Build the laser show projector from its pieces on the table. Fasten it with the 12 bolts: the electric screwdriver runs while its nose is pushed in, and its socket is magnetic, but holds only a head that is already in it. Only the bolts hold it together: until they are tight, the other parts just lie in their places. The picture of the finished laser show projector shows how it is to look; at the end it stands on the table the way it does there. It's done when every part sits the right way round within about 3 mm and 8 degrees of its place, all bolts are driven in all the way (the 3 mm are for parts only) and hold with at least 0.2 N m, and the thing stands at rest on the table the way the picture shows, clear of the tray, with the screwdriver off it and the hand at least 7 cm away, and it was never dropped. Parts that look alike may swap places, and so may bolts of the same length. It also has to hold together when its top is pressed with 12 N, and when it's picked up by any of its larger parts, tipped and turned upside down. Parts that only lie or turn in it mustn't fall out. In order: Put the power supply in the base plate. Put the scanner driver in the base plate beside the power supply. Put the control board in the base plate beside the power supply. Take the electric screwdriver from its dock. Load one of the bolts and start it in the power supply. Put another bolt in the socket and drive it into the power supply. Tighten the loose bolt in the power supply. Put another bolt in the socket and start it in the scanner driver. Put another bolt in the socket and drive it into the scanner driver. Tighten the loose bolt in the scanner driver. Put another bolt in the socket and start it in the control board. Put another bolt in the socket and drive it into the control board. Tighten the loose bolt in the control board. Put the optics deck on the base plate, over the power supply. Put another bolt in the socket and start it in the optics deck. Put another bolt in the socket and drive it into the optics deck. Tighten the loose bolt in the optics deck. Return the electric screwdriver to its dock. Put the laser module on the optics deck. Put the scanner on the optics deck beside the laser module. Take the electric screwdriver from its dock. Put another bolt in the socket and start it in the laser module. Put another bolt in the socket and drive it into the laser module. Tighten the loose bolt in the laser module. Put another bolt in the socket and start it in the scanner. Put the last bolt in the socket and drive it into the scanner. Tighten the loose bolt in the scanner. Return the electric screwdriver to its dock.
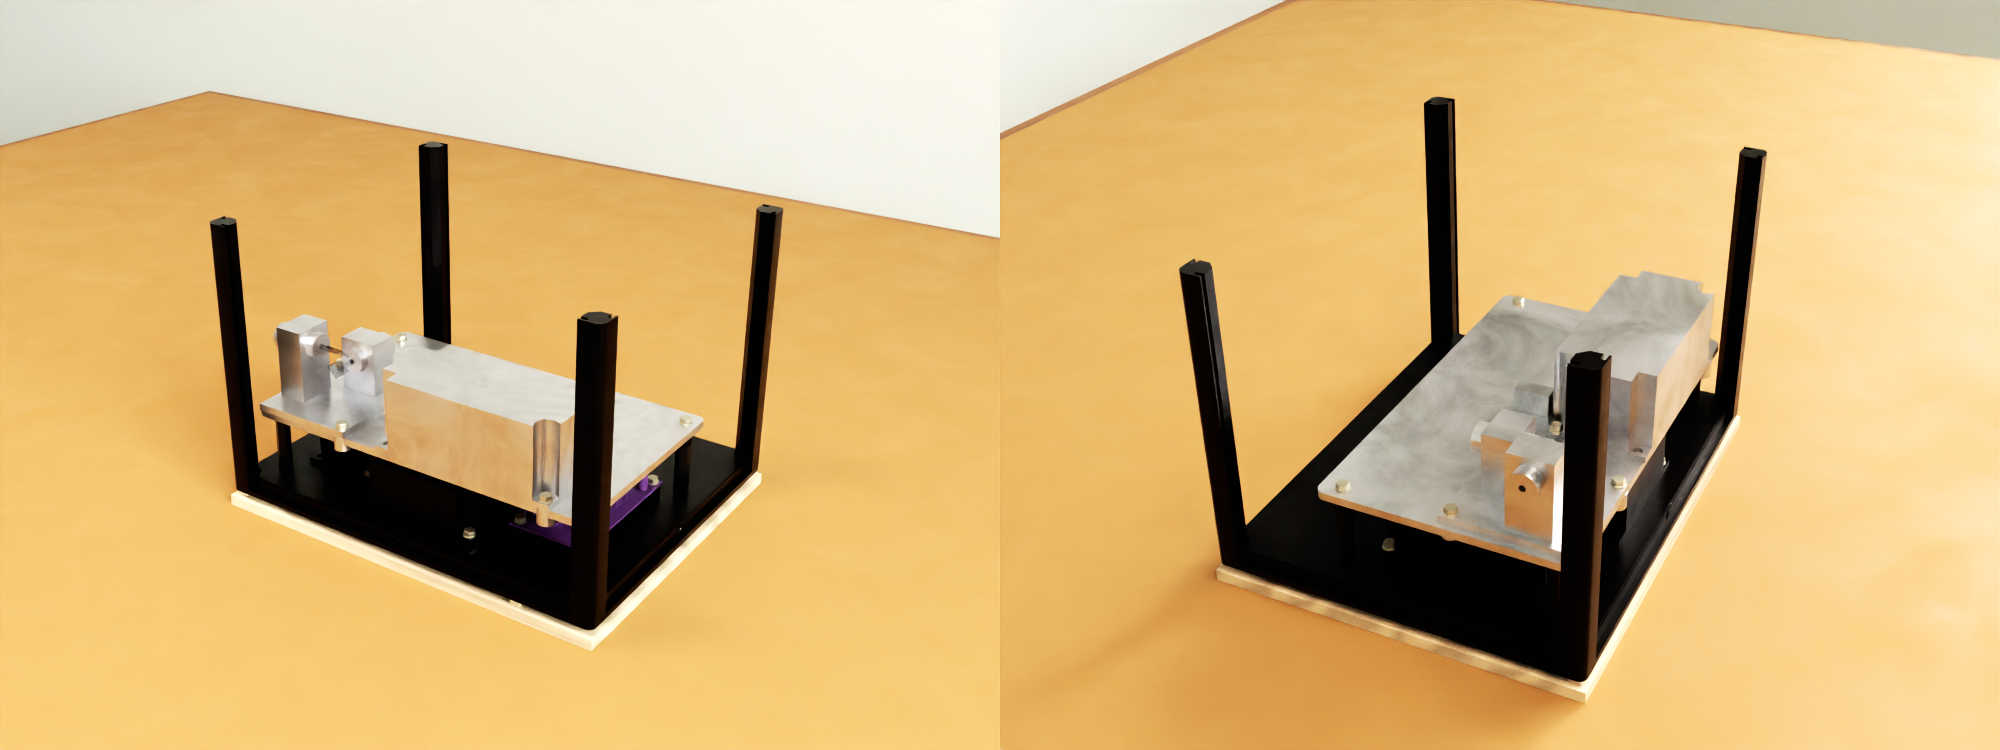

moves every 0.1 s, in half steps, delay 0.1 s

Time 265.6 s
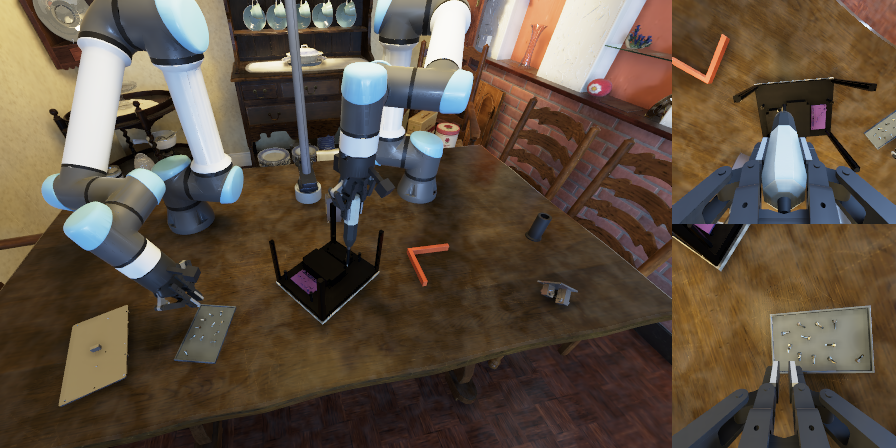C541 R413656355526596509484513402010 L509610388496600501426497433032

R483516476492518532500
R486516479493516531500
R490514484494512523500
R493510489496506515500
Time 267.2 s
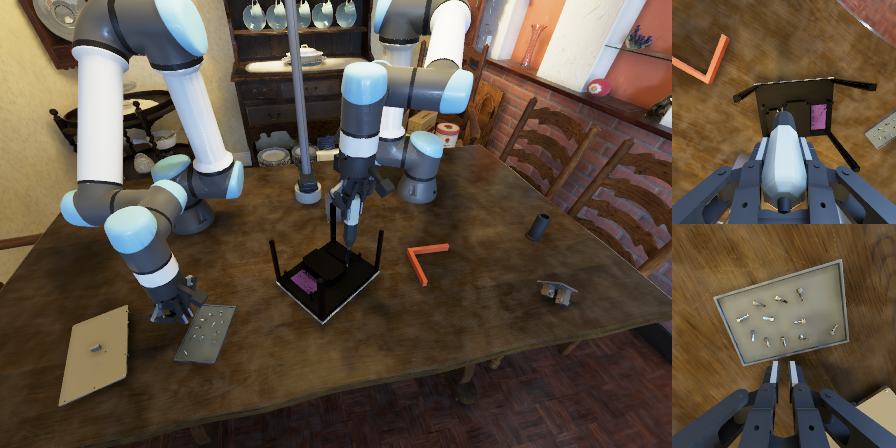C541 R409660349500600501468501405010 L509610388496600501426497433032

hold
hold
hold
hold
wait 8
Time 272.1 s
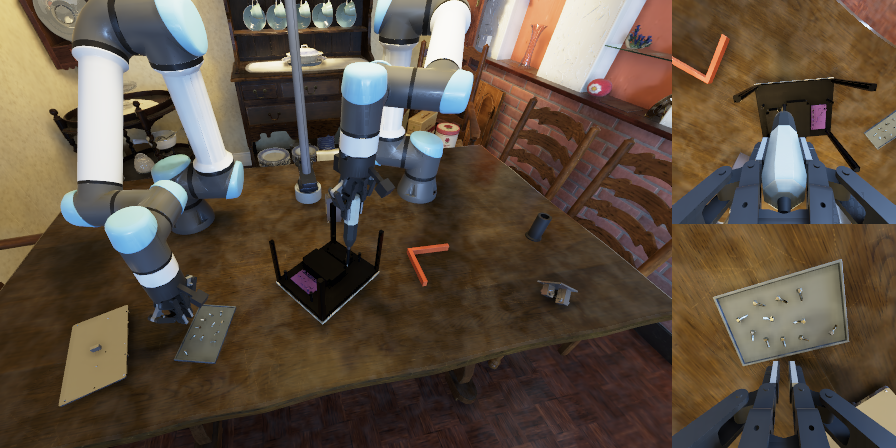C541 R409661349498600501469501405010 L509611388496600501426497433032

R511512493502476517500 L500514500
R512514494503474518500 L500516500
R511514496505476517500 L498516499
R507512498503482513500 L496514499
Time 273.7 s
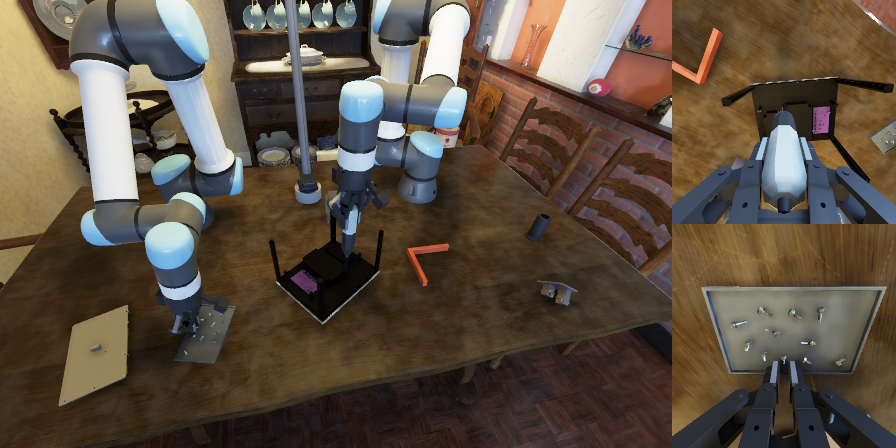C541 R412667348483598502493501400013 L508618388496600501426497433032

R500500500500500500495
hold
hold
hold
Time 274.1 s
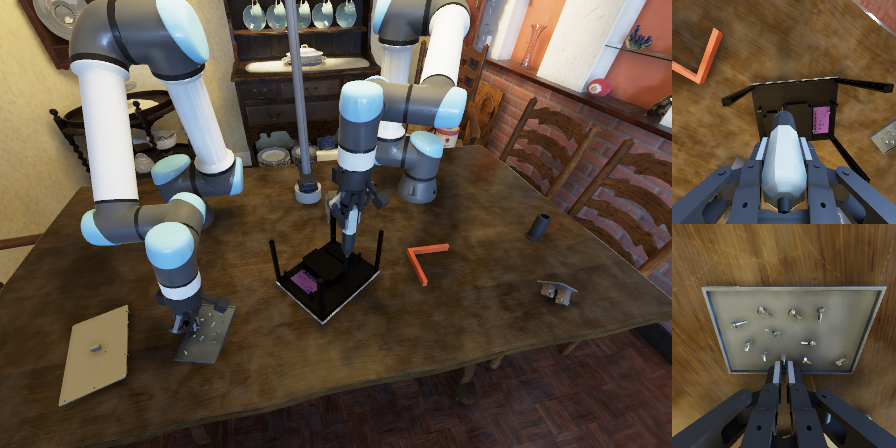C541 R412667348483598502493501400005 L508618388496600501426497433032

hold
R503500500
R507500501
R510500500
R506500499499500494500
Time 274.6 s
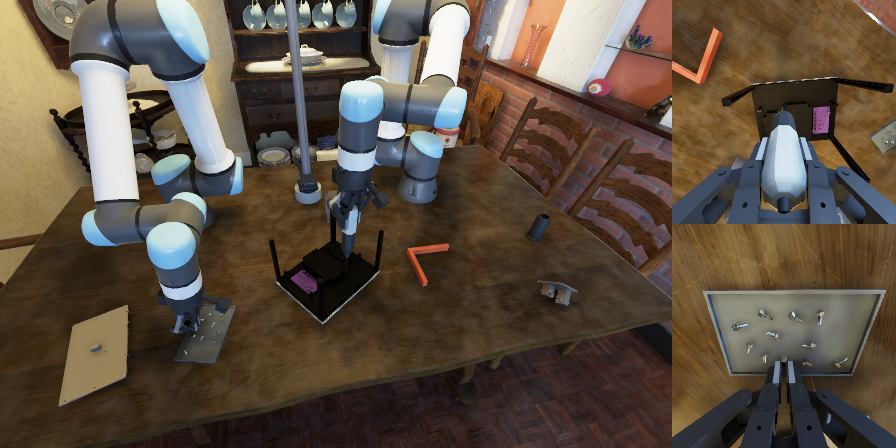C541 R414667348483598502493501400005 L508618388496600501426497433032

R501500498498500483500
R500500500498500480500
R499502502499500482500
R497502500499500489500
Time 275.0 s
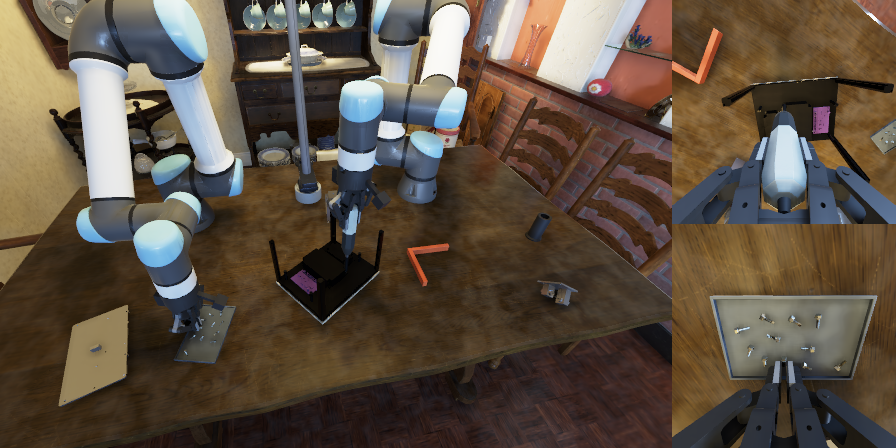C541 R414667347495600501493501400005 L508618388496600501426497433032

R497504500499500494500
hold
R500502500
hold
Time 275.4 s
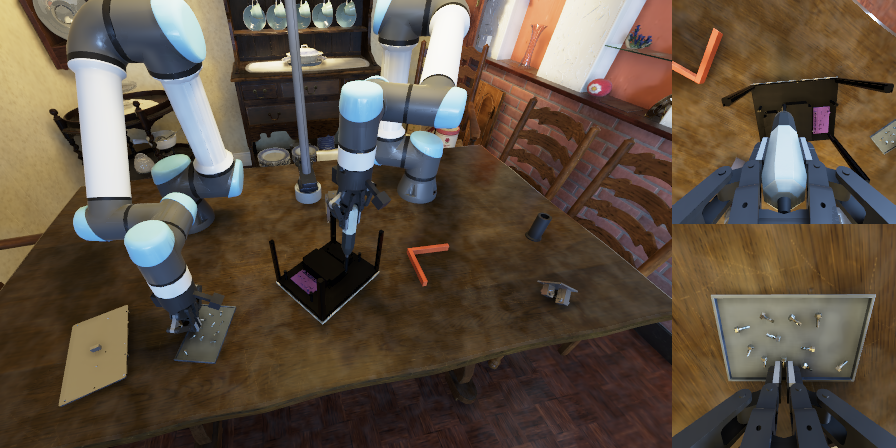C541 R414668348497600501493500400005 L508618388496600501426497433032

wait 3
L500498500
L500494500
L500492497
hold
L500498497
L500502500
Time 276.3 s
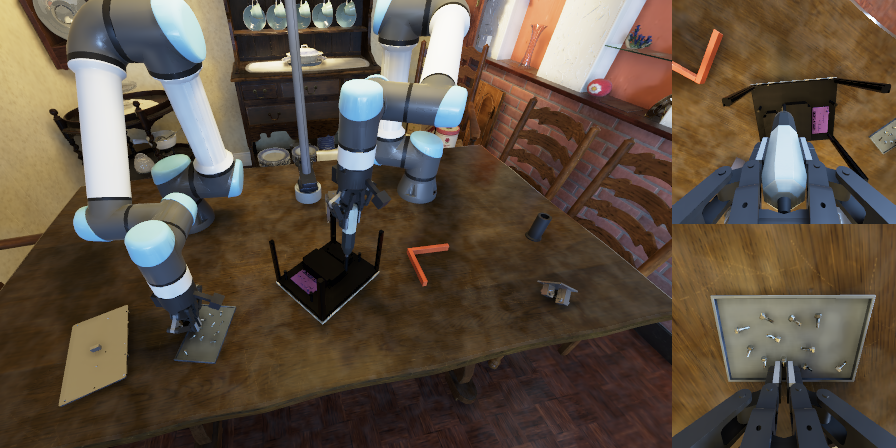C541 R414668348497600501493500400005 L508617387496600501426497433032

L500502500
L500502500
hold
hold
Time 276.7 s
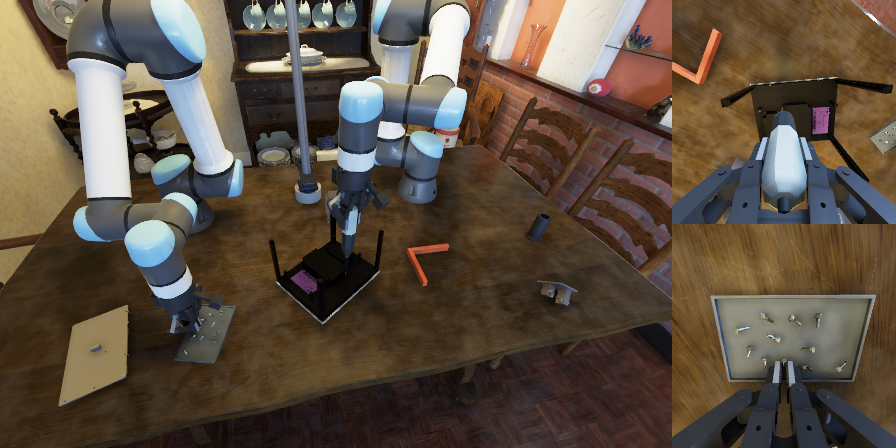C541 R414668348497600501493500400005 L508618387496600501426498433032

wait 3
L500498500
L500500500
L500502500
R500500500500500500495 L500504500
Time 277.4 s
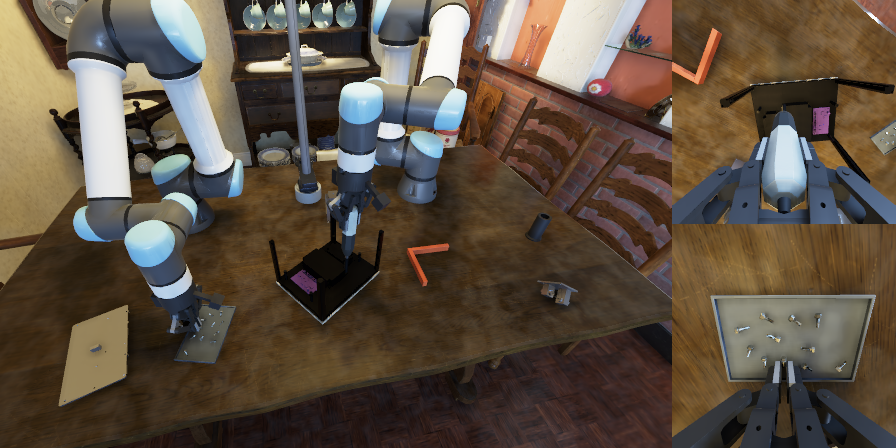C541 R414668348497600501493500400005 L508619387496600501426497433032

L500506500
L500506500
L500504500
L500506500
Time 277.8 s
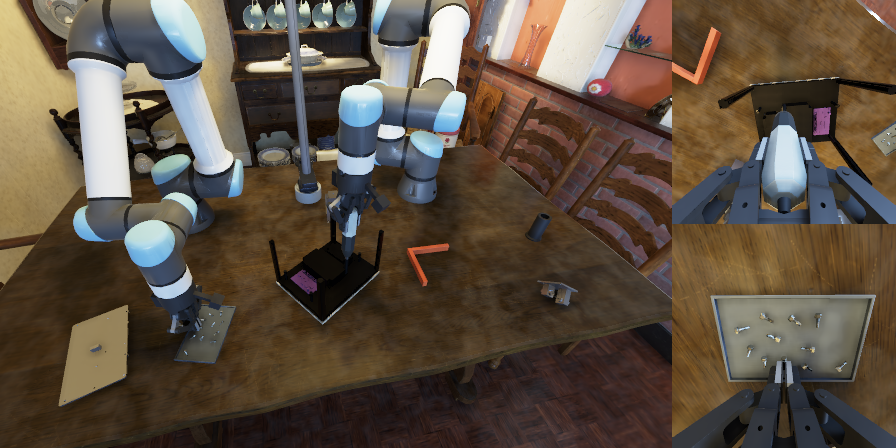C541 R414668348497600501493500400002 L508620387496600501426498433032

hold
hold
hold
hold
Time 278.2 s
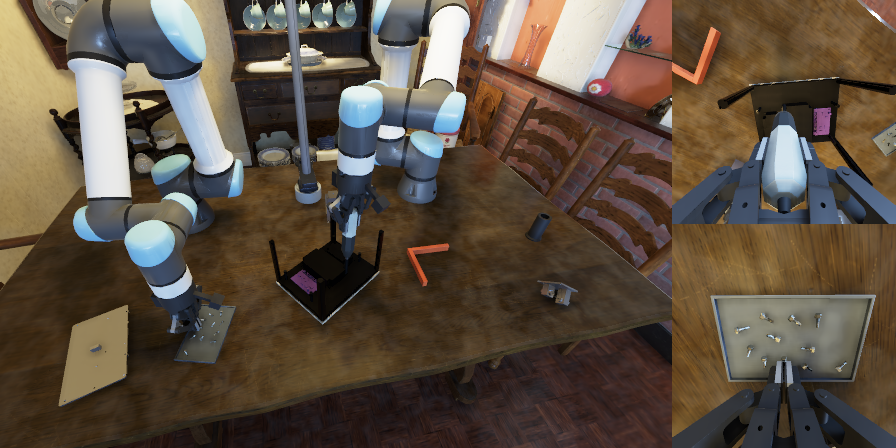C541 R414668348497600501493500400002 L508620387496600501426498433032

R500498500 L499504502
R500492500
R500482500
R500474500 L502504501499500502500
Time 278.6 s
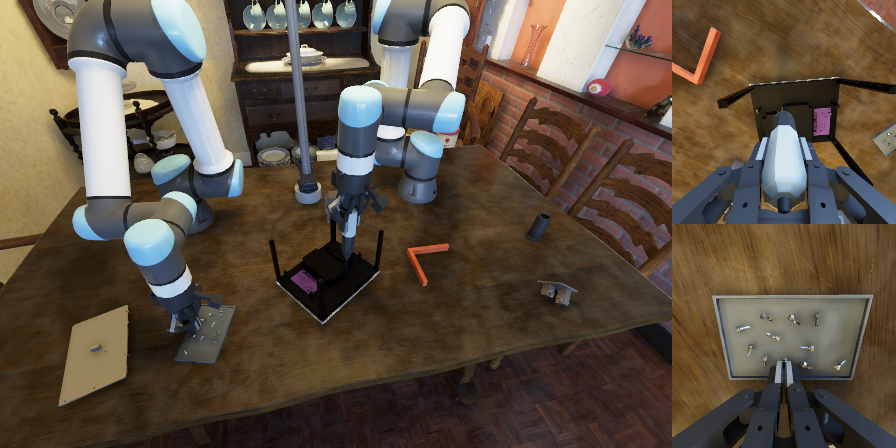C541 R414666348497600500493500400002 L508620387496600501426498433032

R500466500 L502506501
R500470500
R500484500
hold
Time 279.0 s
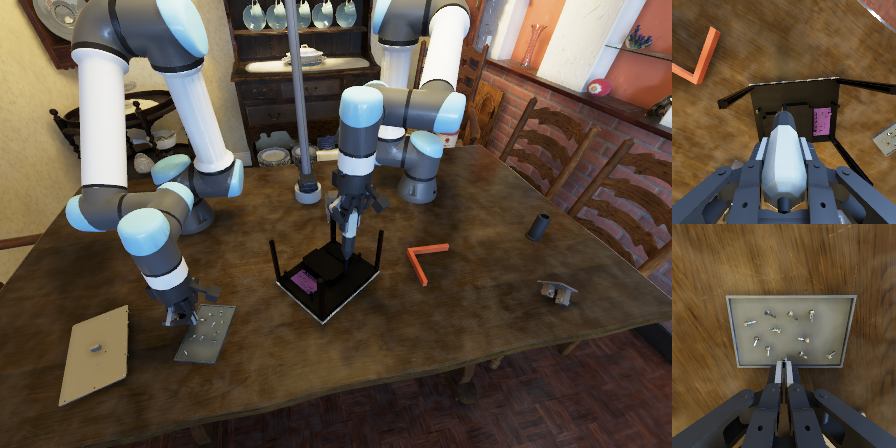C541 R414660348497600500493500400002 L508620387496600501426497433032

hold
hold
hold
hold
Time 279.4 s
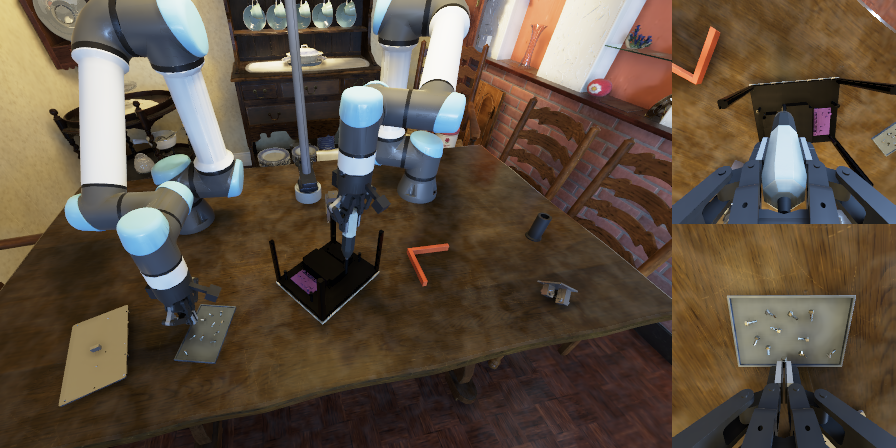C541 R414660348497600501493500400002 L508620387496600501426497433032

hold
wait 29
L500502500
R503496505502498494500 L500500500
R507492511504494488500 L500494500
